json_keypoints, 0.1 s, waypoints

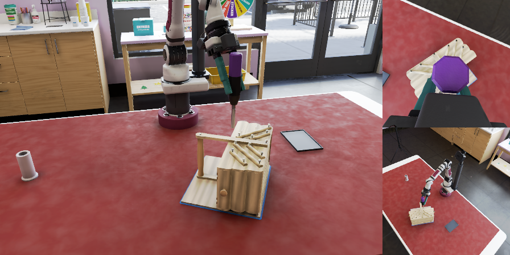R 451 96 293, 46 17 -87, 35 -94 0, 31. Camera 1202 -152 570, -88 15 -45, 18 98 -2
{"arm": {"points": [395.7, 75.4, 397.4, 442.2, 120.0, 292.9, 460.0, 71.8, 292.9]}}

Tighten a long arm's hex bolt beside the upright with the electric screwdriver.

{"arm": {"points": [398.4, 92.6, 388.6, 452.0, 122.7, 285.1, 458.9, 103.9, 285.1]}}
